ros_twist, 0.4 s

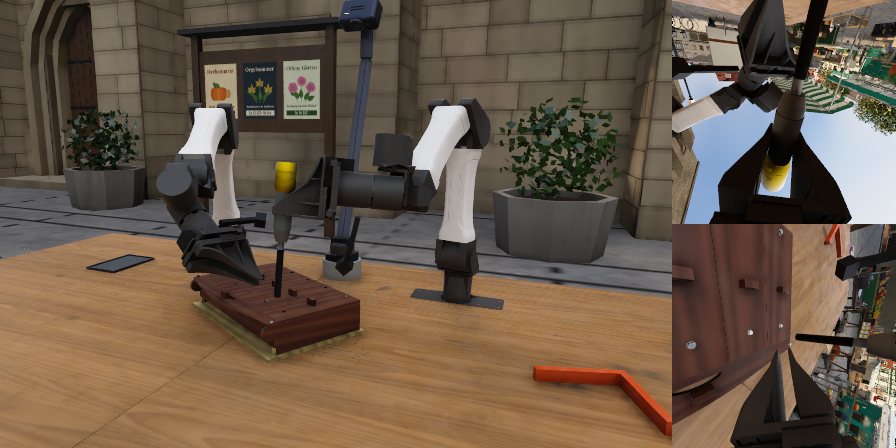R 423 2 116, 25 75 -62, 12 61 78, 12. L 432 58 239, 37 -92 8, 92 38 9, 29. Camera 1119 433 368, -91 -37 -19, -38 93 1

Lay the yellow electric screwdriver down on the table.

right_twist: {linear: {x: 0.000, y: 0.000, z: 0.000}, angular: {x: 0.00, y: 0.00, z: 0.00}}
right_gripper: {position: 0.012}
left_twist: {linear: {x: -0.015, y: 0.003, z: 0.028}, angular: {x: -0.01, y: -0.05, z: -0.01}}
left_gripper: {position: 0.024}
